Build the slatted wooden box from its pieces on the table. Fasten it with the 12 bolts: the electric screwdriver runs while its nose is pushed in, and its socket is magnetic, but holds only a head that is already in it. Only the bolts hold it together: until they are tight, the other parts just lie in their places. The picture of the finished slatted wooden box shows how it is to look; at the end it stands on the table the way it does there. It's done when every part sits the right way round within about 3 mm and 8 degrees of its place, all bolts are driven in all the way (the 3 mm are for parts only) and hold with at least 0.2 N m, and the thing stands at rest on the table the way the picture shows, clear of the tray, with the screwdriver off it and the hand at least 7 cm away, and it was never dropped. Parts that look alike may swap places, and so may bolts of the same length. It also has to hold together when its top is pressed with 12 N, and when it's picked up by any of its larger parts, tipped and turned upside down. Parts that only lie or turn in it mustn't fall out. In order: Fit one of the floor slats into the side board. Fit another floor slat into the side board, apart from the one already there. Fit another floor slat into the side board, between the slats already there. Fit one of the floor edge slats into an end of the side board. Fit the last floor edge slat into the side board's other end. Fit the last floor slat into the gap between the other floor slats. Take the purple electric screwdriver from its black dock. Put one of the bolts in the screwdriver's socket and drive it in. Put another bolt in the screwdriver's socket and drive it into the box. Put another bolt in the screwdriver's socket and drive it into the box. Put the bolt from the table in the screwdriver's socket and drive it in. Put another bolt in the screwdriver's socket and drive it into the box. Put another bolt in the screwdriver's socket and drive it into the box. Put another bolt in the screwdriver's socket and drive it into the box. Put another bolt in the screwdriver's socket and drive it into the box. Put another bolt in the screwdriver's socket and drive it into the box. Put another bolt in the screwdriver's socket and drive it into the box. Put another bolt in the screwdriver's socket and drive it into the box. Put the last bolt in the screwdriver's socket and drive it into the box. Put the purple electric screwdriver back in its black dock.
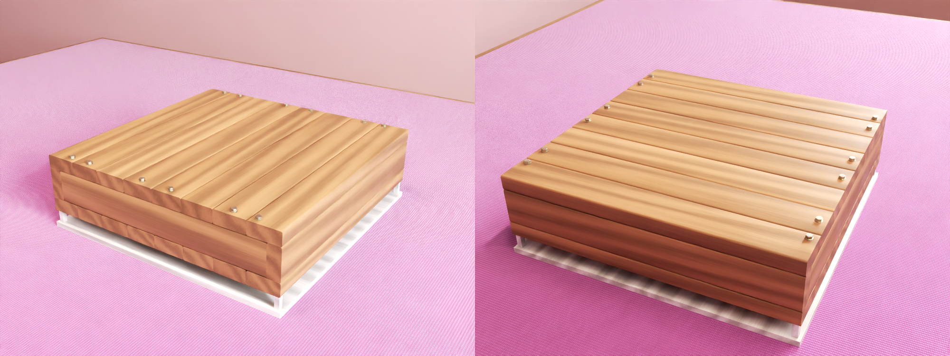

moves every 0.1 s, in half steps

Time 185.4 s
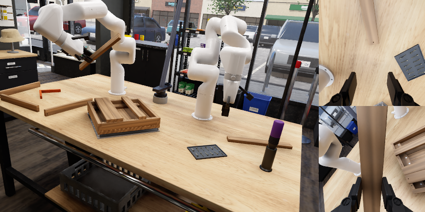C520 R412555566564555553522553418037e430508610 L589596511498600501475501403058e589501611

L605504480498482497500
L594508485499484498500
L581508486501486497500
R500500500 L572506484500490496500
L553502487499494498500
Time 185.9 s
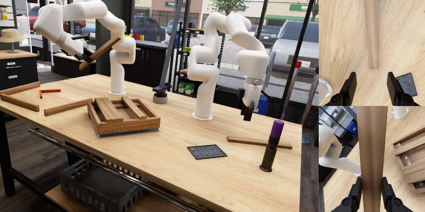C520 R412555566564555553522553418037e430508610 L615598507500600501489501401058e586495600

L537498492499494498500
L517498494
hold
L500500500
hold
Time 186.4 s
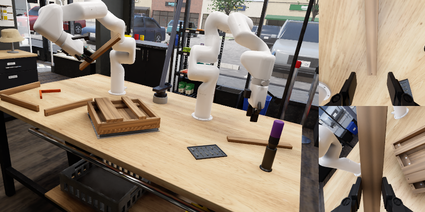C520 R412555566564555553522553418037e430508610 L620598505500600501492501400058e586494597

hold
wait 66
R503500498
R508502493500502504500
R516504481501506509500
R525506468500510516500
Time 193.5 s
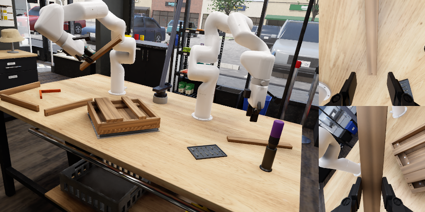C520 R414556564563557552519554418037e431508610 L619598506500600501492501400058e586494597

R538512458500512523500
R550516451500516531500
R564522444500520535500e553488517
R575524443498524539500
R587530447498526539500
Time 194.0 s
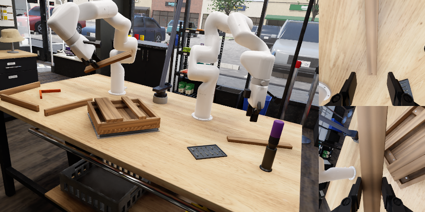C520 R428560551553573544490557418037e441506613 L619598506500600501492501400058e586494597

R591534457496528540500
R593538464495530538500e559480551
R594538466492530537500
R590542475491532536500
R589544485490532534500
